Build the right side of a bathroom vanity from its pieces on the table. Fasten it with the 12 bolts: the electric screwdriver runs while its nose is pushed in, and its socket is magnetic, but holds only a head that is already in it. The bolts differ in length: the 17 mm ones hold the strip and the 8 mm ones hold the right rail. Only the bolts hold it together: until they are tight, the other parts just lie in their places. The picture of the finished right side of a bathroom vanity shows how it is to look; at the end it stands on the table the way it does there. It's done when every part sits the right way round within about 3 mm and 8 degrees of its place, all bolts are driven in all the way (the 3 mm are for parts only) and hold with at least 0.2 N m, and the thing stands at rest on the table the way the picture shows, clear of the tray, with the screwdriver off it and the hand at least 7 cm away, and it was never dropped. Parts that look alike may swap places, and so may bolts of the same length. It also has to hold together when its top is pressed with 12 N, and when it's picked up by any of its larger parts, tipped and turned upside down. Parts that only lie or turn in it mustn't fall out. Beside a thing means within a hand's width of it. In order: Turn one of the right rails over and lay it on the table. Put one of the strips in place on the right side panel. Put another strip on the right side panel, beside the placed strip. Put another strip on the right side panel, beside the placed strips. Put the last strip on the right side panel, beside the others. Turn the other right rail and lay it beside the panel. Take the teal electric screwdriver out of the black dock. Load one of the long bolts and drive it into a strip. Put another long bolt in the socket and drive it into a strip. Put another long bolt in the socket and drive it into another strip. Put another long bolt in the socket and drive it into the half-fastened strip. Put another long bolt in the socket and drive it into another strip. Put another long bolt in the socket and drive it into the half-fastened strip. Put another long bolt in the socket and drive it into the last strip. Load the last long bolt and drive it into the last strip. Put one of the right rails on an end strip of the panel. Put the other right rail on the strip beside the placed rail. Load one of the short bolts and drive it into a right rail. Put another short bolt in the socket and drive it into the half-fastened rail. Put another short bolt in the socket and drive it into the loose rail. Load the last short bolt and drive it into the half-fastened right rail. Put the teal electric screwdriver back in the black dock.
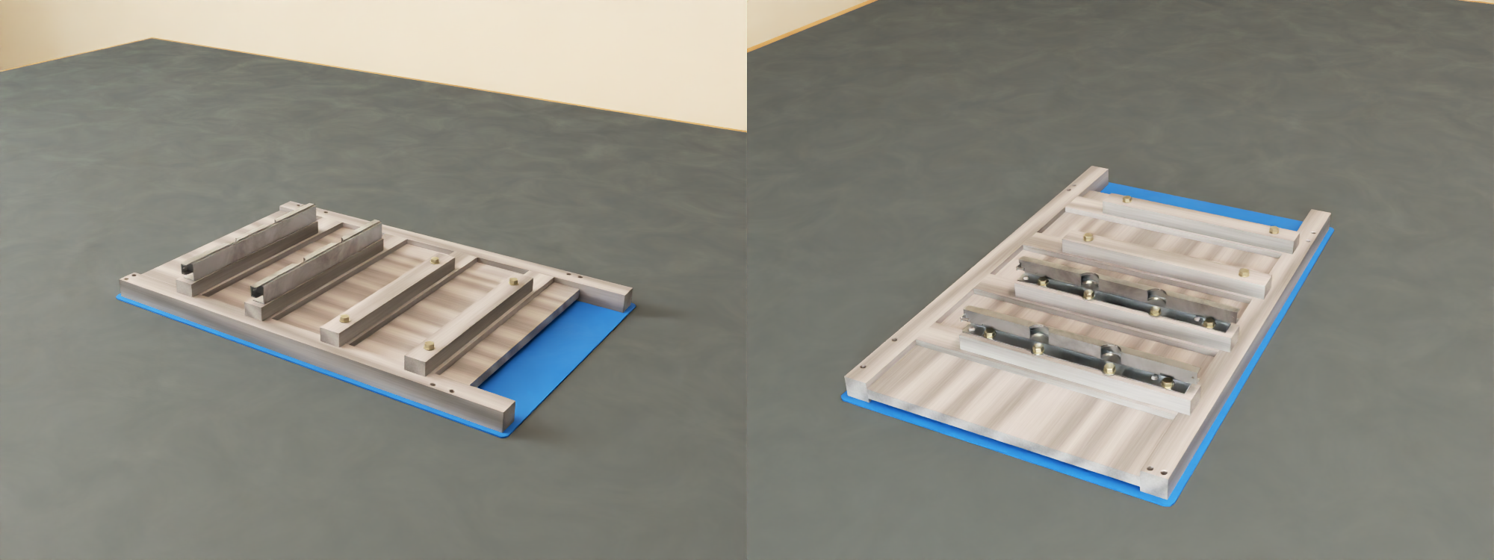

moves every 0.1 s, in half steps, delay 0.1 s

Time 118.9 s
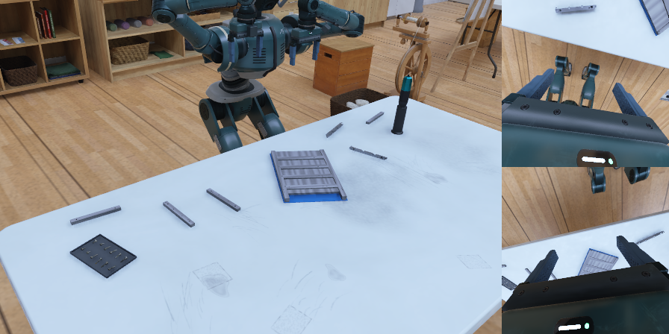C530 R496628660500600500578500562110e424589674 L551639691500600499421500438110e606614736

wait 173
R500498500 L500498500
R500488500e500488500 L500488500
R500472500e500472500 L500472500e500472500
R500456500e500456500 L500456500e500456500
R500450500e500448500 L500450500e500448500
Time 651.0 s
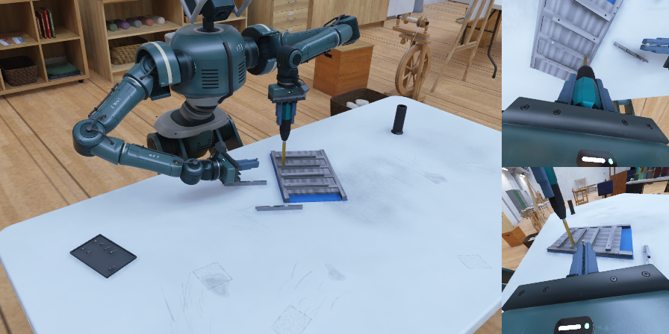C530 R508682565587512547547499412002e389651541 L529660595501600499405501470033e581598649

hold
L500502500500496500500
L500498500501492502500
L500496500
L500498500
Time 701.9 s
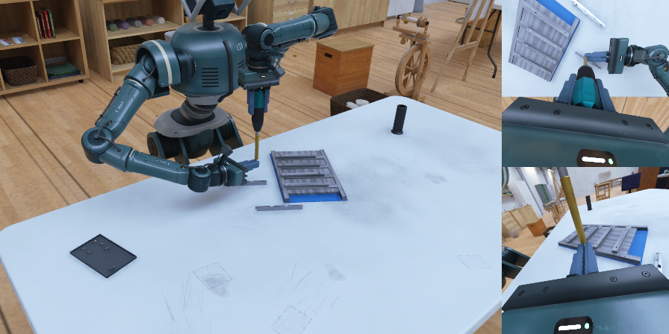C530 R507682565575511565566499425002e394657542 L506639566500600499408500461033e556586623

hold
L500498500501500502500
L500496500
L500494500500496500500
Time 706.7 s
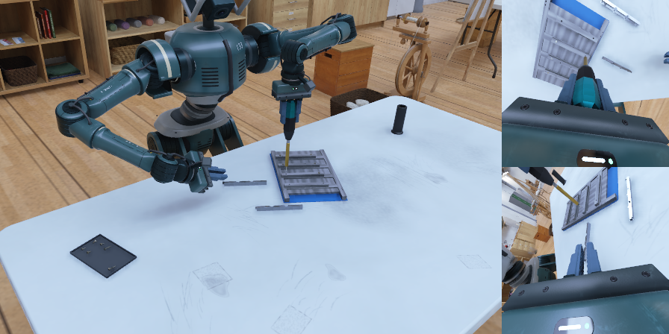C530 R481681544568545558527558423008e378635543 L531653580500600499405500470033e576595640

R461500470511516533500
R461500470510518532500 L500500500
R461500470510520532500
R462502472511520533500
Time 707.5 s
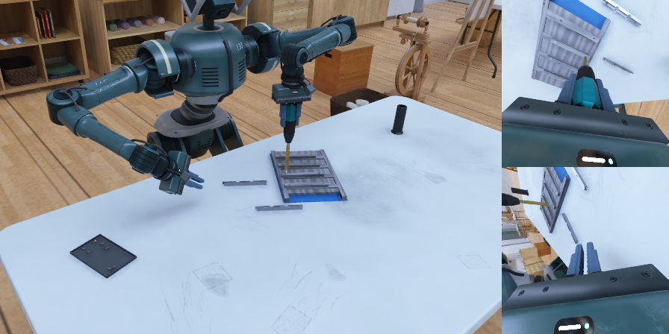C530 R466682532557565549477570433008e373629546 L531654580500600500405500470033e576596640

R463506469508524528500
R463506469508526528500
R463506469506526529500
R461506470506526529500
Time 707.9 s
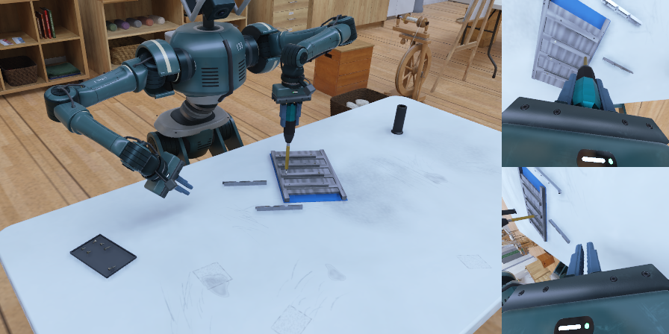C530 R458683526551574543451567444008e372628547 L531654580500600500405500470033e576596640

R461506470505528527500
R459506471504528526500
R458506469502528527500
R460506468502530527500
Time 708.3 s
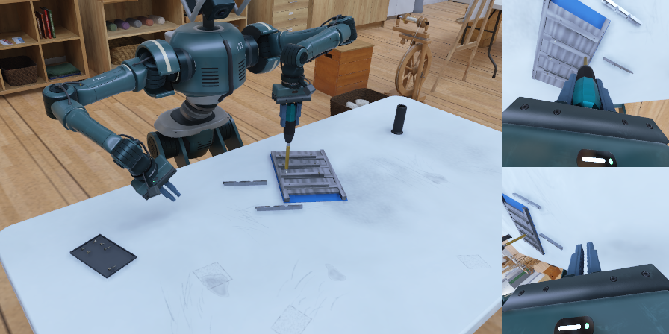C530 R449684519543582537428556459008e371626548 L531654580500600499405500470033e576596640

R461506467501530525500
R460508468500530523500
R461508470500532523500
R461508470500532523500
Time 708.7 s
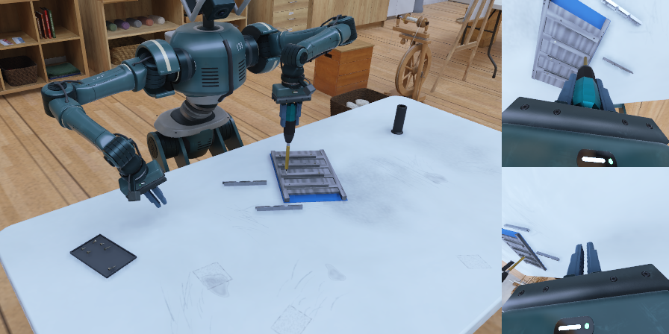C530 R441686512535589529412542478008e370626549 L531654580500600499405500470033e576596640

R461508467499532522500
R461510467499532522500
R461510470498534520500
R462510472496534521500
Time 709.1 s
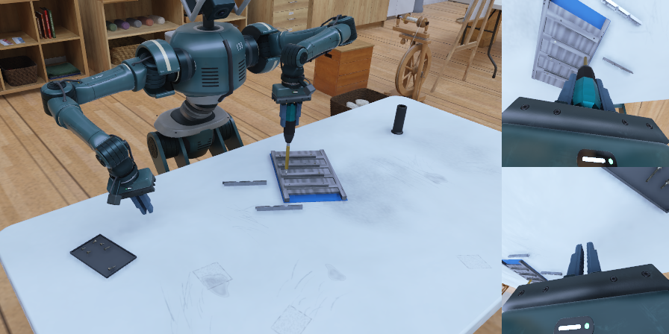C530 R432688505526594522404526500008e369625549 L531654580500600499405500470033e576596640

R462510472495534519500
R464510471495534519500
R463510469494534518500
R463512469493534519500
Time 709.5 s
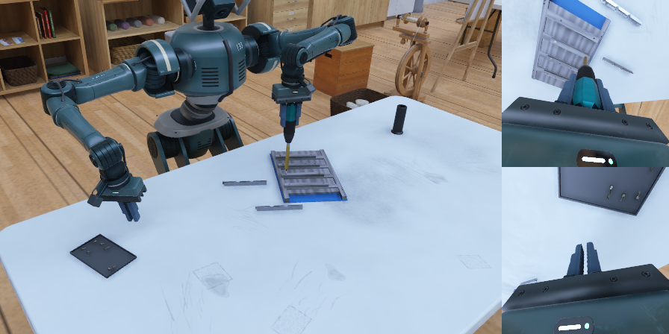C530 R424690499516598514404513525008e369625550 L531654580500600499405500470033e576596640

R460512468491534517500
R463518469490534515500
R465530472492532514500
R469538476493528511500
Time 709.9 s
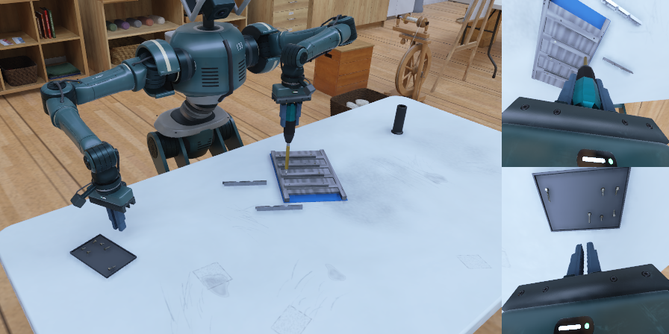C530 R416693492507600505412504548008e369625549 L531654580500600499405500470033e576596640

R477538481494520509500
R486530488494512506500
R492518495498506504500
R497506499
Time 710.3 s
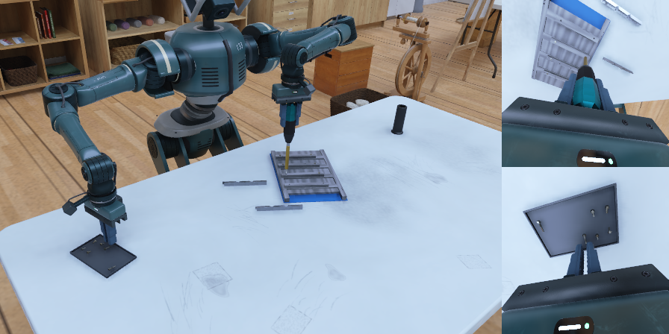C530 R411701488500600500421500561008e370627548 L531654580500600499405500470033e576596640

hold
R500500500
hold
hold
hold
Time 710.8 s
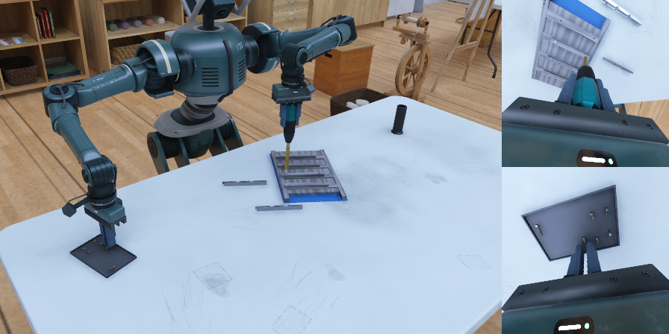C530 R411701488500600500422500562008e370627548 L531654580500600500405500470033e576596640

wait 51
R500506500499504498500 L497498499
R498512501499508498500 L497500499
R498514501500508500500 L497504499
R500512500 L498506501
R501508502
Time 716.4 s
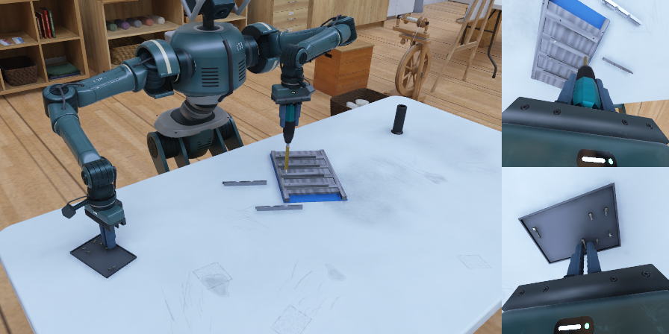C530 R411703488500600499424501565008e370628548 L531655579500600499405500470033e576596639

R498506501
L500502500
hold
R500504500500500500493
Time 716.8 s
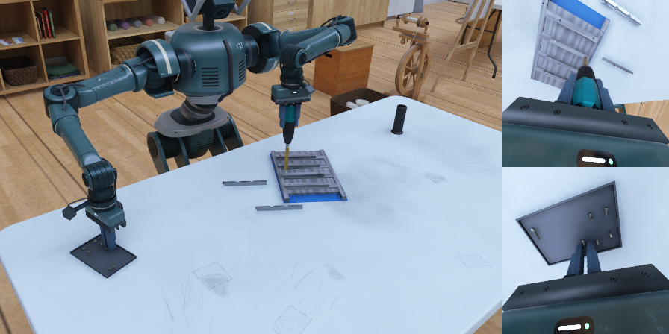C530 R411704488500600499424501566007e371628548 L531655580500600499405500470033e576596639

hold
hold
hold
hold
